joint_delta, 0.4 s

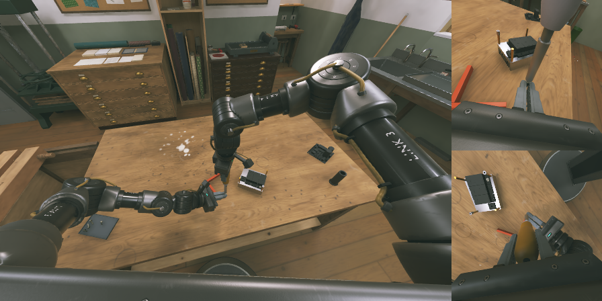R joints 101 -3 -111 97 -66 8 115, 460 15 286, 0 1 -100, -96 26 0, 34. L joints 49 34 -108 101 11 -18 -127, 454 25 109, 41 -75 -52, -88 -48 0, 4. Torso joints 871. Base. Camera 129 3 804, 66 2 -75, 3 -100 0

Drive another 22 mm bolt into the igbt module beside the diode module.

R523493472512535513284466 L502503501506500499499496 T498
